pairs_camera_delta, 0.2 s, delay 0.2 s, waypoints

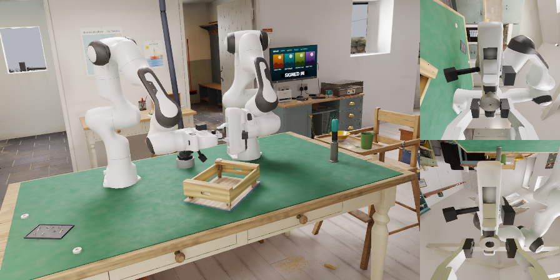R 24 -24 1454, 91 -16 38, -41 -22 89, 44. L 43 -27 1461, -91 17 -37, -6 -96 -27, 27. Camera 650, -6 -96 -27

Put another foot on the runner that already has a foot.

R: position x=+0 y=+0 z=+0 rotation rx=+0.0 ry=+0.0 rz=+0.1 grip=-44 | L: position x=+0 y=+0 z=+0 rotation rx=+0.3 ry=+0.3 rz=-0.6 grip=-27
